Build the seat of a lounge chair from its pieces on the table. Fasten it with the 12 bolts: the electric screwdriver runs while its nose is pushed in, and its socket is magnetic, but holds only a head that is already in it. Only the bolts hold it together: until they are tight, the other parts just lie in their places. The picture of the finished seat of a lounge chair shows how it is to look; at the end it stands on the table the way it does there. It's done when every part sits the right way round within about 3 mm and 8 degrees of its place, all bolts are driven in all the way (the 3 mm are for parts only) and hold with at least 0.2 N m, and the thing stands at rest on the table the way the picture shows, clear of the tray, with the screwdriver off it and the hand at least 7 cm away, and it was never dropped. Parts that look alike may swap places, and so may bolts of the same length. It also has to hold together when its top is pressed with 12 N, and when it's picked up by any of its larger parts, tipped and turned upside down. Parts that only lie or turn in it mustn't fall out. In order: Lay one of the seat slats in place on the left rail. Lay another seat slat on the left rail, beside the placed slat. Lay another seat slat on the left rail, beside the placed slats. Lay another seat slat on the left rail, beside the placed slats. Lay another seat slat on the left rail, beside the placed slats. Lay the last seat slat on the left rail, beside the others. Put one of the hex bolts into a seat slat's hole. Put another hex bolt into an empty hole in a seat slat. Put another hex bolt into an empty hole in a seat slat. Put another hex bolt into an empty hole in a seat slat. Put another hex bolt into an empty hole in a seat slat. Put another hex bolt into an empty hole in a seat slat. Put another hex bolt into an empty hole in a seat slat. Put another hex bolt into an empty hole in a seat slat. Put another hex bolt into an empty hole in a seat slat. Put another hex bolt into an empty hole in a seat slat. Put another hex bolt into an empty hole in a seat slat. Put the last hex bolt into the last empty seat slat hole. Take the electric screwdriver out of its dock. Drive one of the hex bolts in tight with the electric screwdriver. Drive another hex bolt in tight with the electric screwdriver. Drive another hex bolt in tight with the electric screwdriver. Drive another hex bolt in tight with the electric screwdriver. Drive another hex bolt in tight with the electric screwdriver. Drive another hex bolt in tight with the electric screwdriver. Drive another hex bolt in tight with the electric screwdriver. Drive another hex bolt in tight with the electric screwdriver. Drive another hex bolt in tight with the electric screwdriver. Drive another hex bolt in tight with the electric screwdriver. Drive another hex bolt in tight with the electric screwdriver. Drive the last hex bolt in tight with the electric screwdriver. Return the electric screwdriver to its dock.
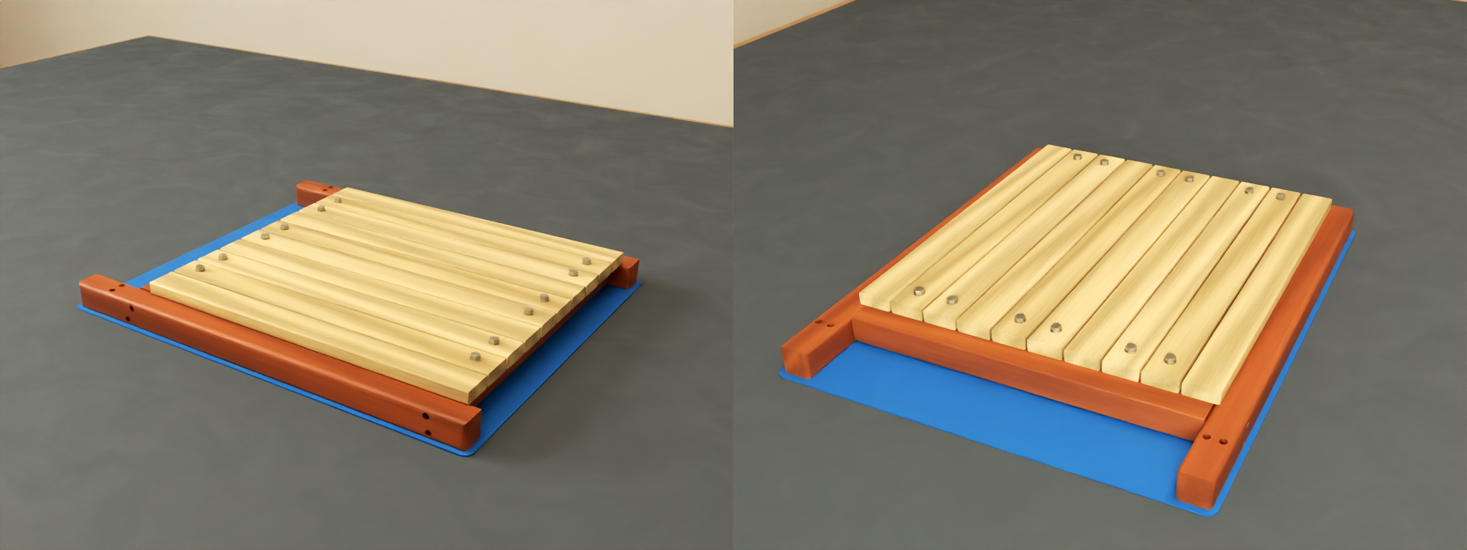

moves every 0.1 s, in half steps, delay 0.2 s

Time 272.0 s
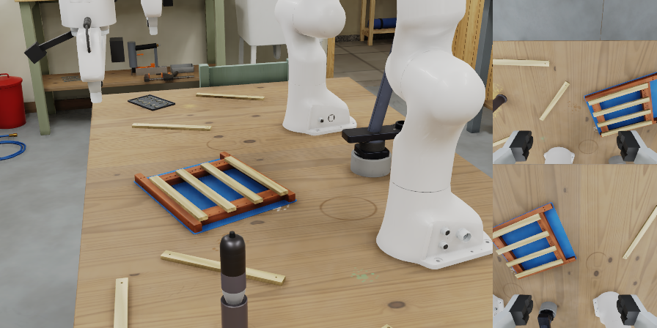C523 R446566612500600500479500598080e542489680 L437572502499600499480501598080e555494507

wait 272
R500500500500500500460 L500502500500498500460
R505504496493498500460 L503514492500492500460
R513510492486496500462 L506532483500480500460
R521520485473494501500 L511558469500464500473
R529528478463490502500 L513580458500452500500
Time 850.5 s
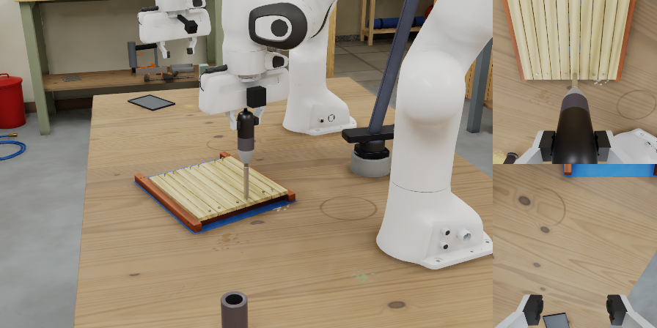C523 R455592657508599488416500445060e559491673 L501604545499600500584501554036e594490509

hold
L500508500
hold
hold
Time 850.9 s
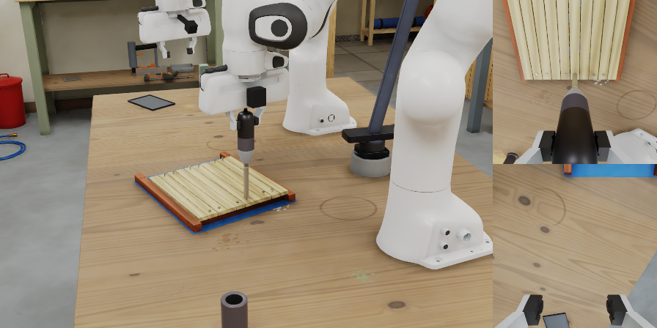C523 R455592657508599488416500445060e559491673 L501604545499600500584501554036e594490509

hold
hold
L503506499
hold
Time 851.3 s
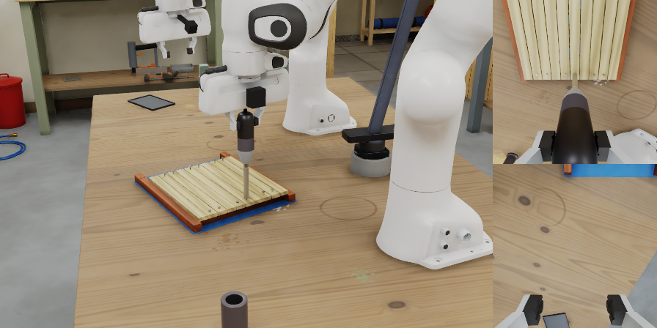C523 R455592657508599488416500445060e559491673 L501604545499600500584501554036e594489509

hold
L501508498
hold
hold
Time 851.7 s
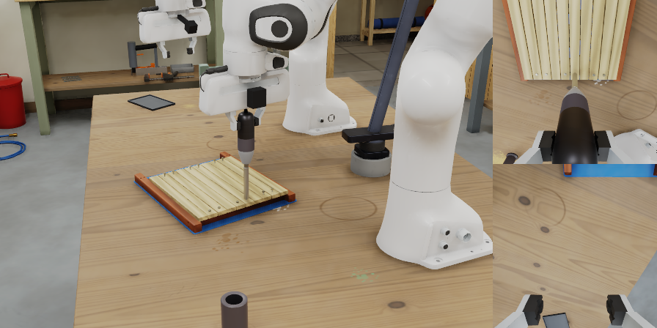C523 R455592657508599488416500445060e559491673 L501604545499600500584501554036e594490509

hold
hold
hold
hold
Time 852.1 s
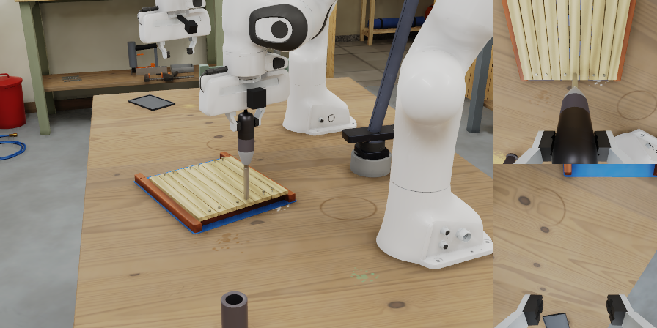C523 R455592657508599488416500445060e559491673 L501604545499600500584501554036e594489509

L500508500
hold
hold
hold
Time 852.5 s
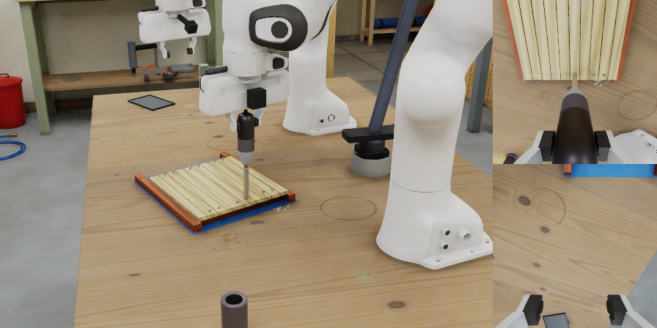C523 R455592657508599488416500445060e559491673 L501605545499600500584501554036e594489509

hold
hold
hold
hold
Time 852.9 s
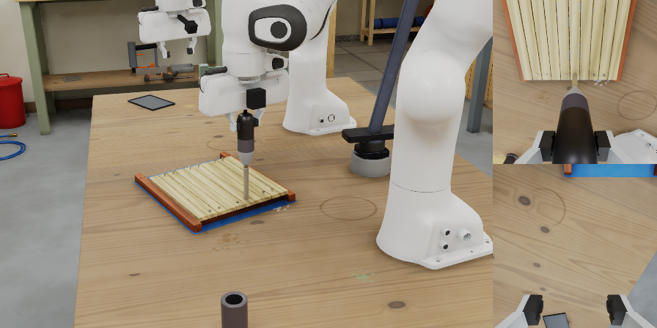C523 R455592657508599488416500445060e559491673 L501605545499600500584501554036e593489509

hold
hold
hold
hold
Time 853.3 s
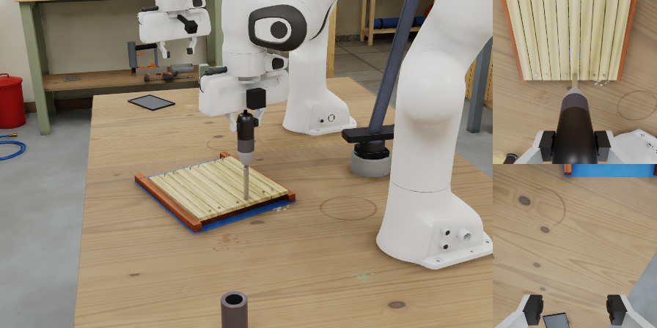C523 R455592657508599488416500445060e559491673 L501605545499600500584501554036e593489509

hold
hold
hold
hold
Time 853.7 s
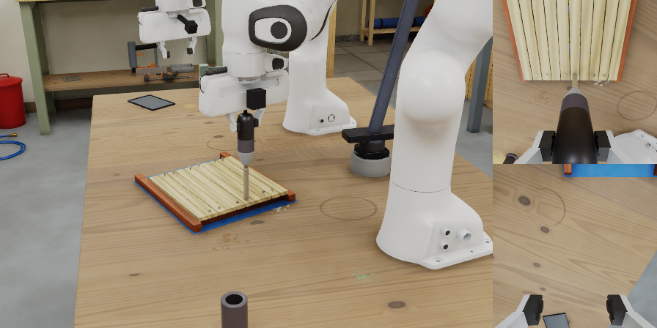C523 R455592657508599488416500445060e559491673 L501605545499600500584501555036e593489509

hold
L503506499
hold
hold
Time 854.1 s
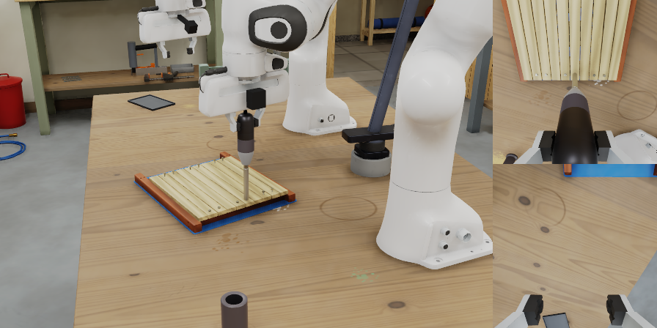C523 R455592657508599488416500445060e559491673 L501605545499600500584501554036e593489509

hold
hold
hold
hold
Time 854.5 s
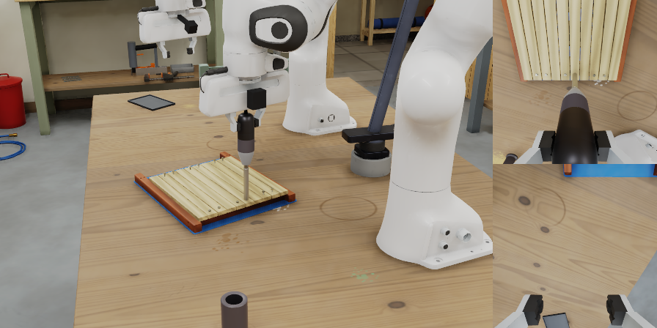C523 R455592657508599488416500445060e559491673 L501605545499600500584501554036e594489509

hold
hold
hold
hold
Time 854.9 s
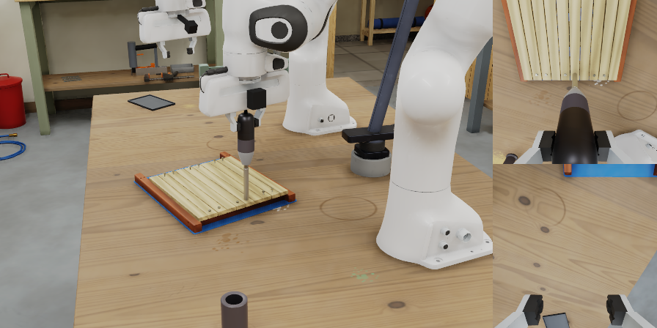C523 R455592657508599488416500445060e559491673 L501605545499600500584501554036e594489509

hold
hold
hold
hold
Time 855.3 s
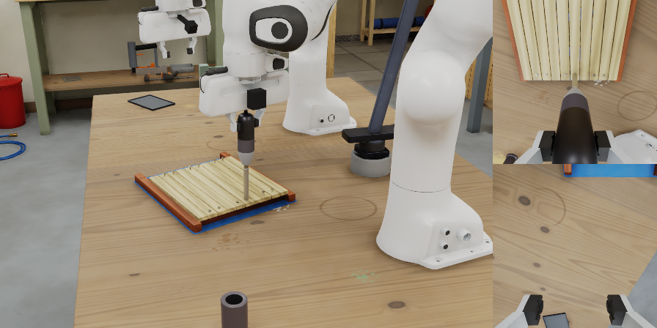C523 R455592657508599488416500445060e559491673 L501605545499600500584501554036e594489509

hold
hold
hold
L501508498
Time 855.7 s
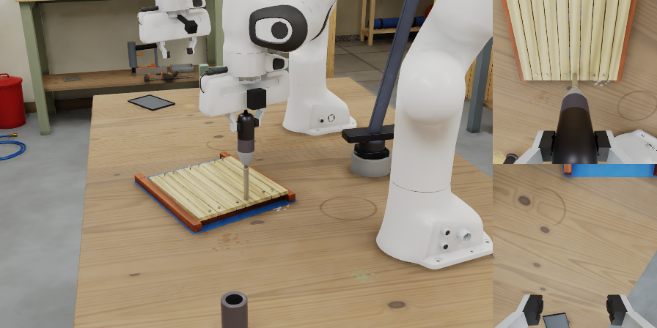C523 R455592657508599488416500445060e559491673 L501605545499600500584501554036e594489509

hold
hold
hold
hold
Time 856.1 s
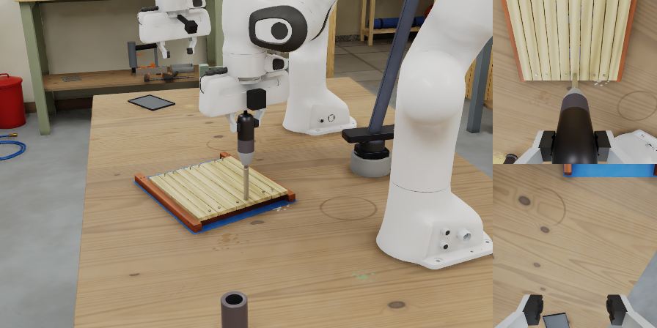C523 R455592657508599488416500445060e559491673 L501605545499600500584501554036e593489509

hold
hold
hold
hold
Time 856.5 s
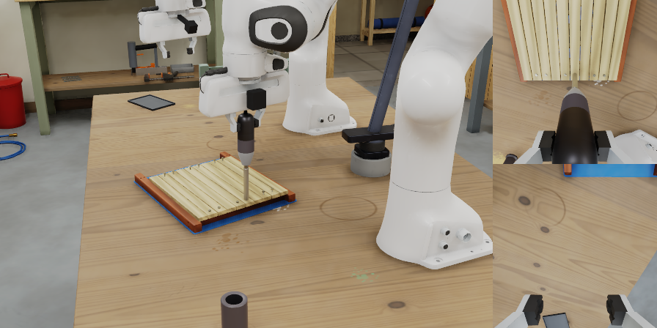C523 R455592657508599488416500445060e559491673 L501605545499600500584501554036e593489509

hold
hold
hold
hold
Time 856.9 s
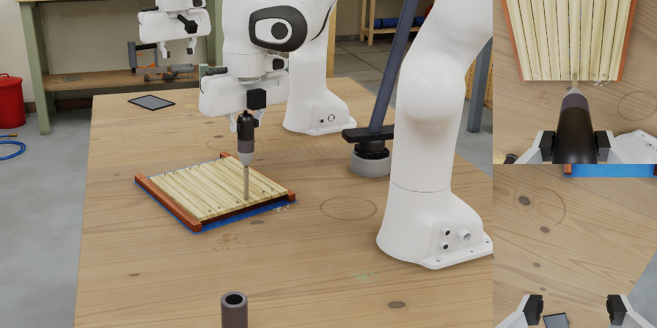C523 R455592657508599488416500445060e559491673 L501605545499600500584501554036e593489509

hold
hold
hold
hold
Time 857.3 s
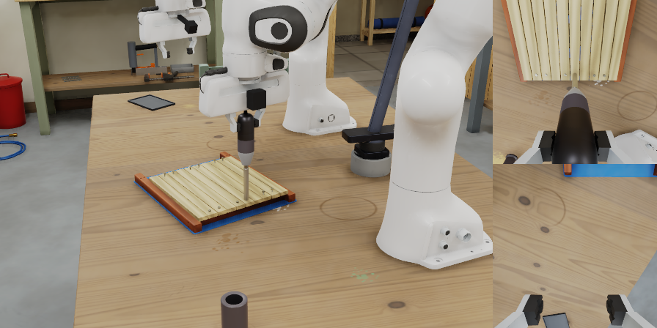C523 R455592657508599488416500445060e559491673 L501605545499600500584501554036e593489509

hold
hold
hold
hold
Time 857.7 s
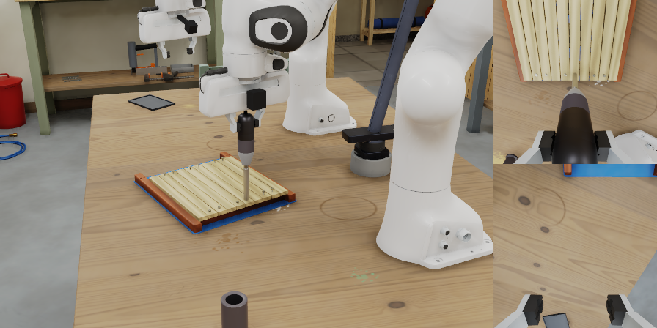C523 R455592657508599488416500445060e559491673 L501605545499600500584501554036e593489509

hold
L502498501
L503490499
L503476502
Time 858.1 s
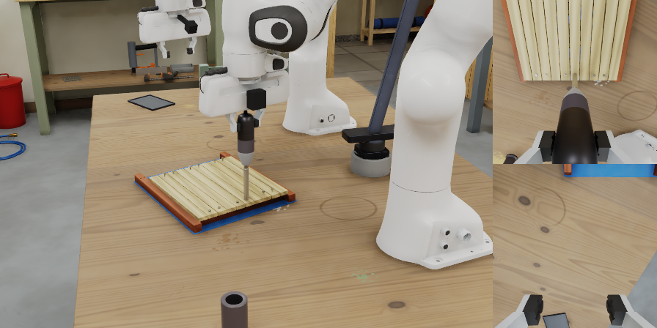C523 R455592657508599488416500445060e559491673 L501605545499600500584501554036e593489509

L507460504
L524458518
L545474527
L548492529
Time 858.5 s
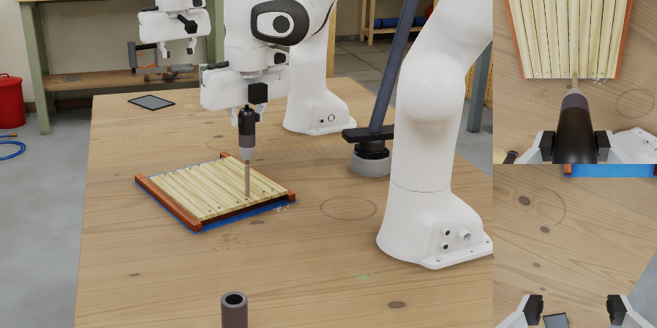C523 R455592657508599488416500445060e559491673 L502601545499600500584501554036e598490508

L534498522
L517502514
L507500507
hold
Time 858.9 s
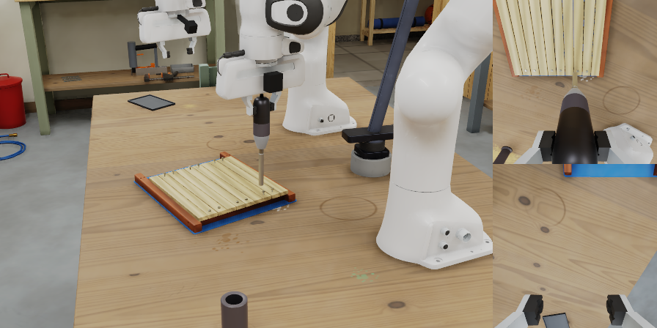C523 R455592657508599488416500445060e559491673 L510598551499600500584501554036e606492505

L500498500
hold
hold
hold
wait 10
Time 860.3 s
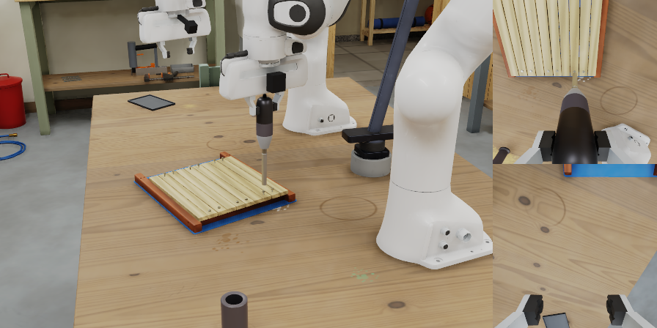C523 R455592657508599488416500445060e559491673 L511598551499600500584501554036e606492505

hold
L500500500
L497504501
L496506499
L496506499
L498504499
L500504500
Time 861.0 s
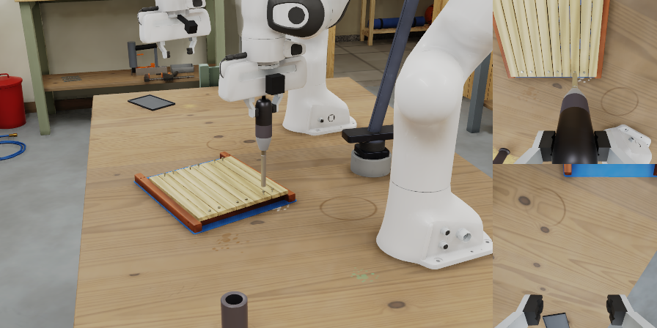C523 R455592657508599488416500445060e559491673 L510599551499600500584501554036e605492506

L500504500
L502506501
L500504500
hold
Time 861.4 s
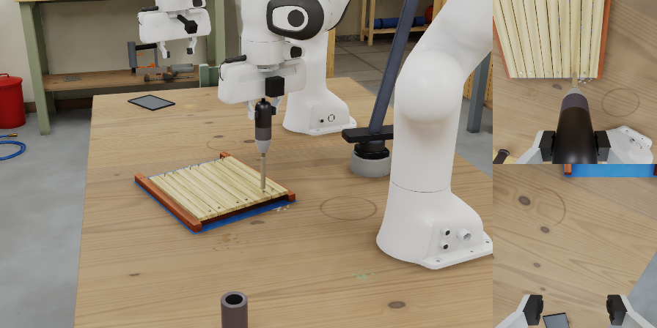C523 R455592657508599488416500445060e559491673 L510601551499600500584501554036e604491506

hold
L500500500
hold
L500502500
hold
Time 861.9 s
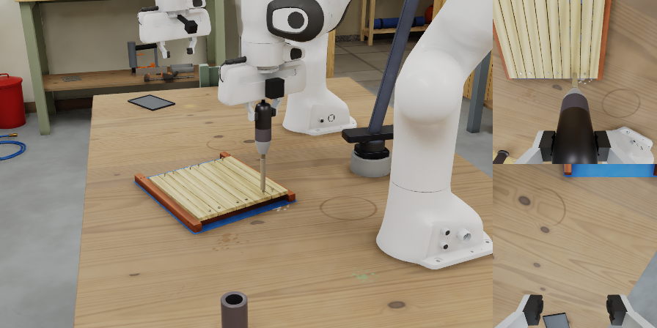C523 R455592657508599488416500445060e559491673 L510601551499600500584501554036e603491506

L502500501
hold
L503500499
hold
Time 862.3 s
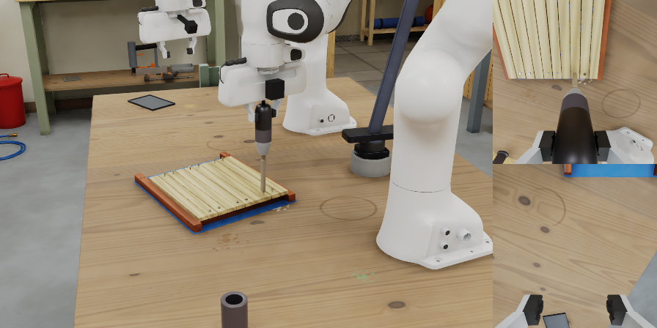C523 R455592657508599488416500445060e559491673 L510602552499600500584501554036e603491506

hold
hold
hold
hold
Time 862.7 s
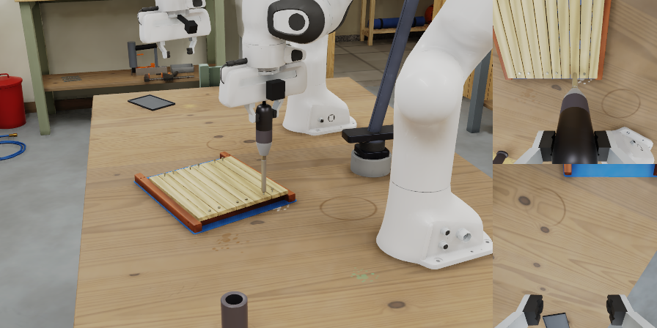C523 R455592657508599488416500445060e559491673 L511602551499600500584501554036e603491506

hold
L502502501
L502504501
L500504500
